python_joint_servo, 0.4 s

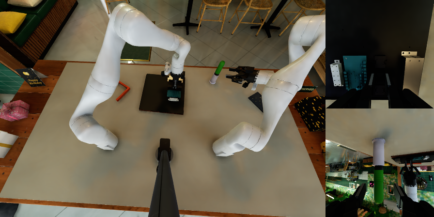R joints -26 56 31 107 -78 100 -15, 511 -404 147, 47 82 -34, -87 50 0, 60. L joints 42 49 -1 80 1 51 -130, 471 -51 55, 0 0 -100, 100 -6 0, 22. Camera -98 3 805, 45 2 -89, 5 -100 0
right.servo_j([-0.455, 0.976, 0.547, 1.869, -1.370, 1.739, -0.254])
right.gripper.move(0.060)
left.servo_j([0.733, 0.857, -0.023, 1.396, 0.020, 0.895, -2.271])
left.gripper.move(0.022)

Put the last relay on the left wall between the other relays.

left.servo_j([0.733, 0.869, -0.021, 1.400, 0.019, 0.878, -2.270])
left.gripper.move(0.000)
